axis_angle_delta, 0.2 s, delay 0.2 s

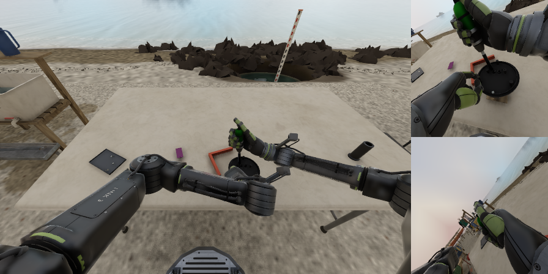R 455 -78 212, -34 93 15, 94 32 13, 0, tips 66 95 79, 22 45 81, 5 35 68, -11 32 65, -29 47 75. L 363 -129 67, 13 -22 -97, -87 -50 0, 0, tips 33 -78 94, 29 -109 121, 6 -41 64, -10 -38 59, -22 -38 55. Base. Head 0 45. Camera 103 -2 586, 71 0 -71, 0 -100 0

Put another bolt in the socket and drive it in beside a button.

right position: 0.0 0.0 0.2; rotation: 0.84 -0.49 0.24 0.4; thumb: -0.2 0.0 0.1; index: 0.0 0.1 0.0; middle: 0.0 0.0 -0.1; ring: 0.0 0.1 -0.1; little: 0.0 0.0 0.0
left position: 0.0 0.0 0.0; rotation: 0.02 -0.26 -0.96 0.1; thumb: 0.0 0.0 0.1; index: 0.0 0.1 0.1; middle: 0.0 0.0 0.0; ring: 0.0 0.0 0.0; little: 0.0 0.0 0.0
base: 0.0 0.0 0.0
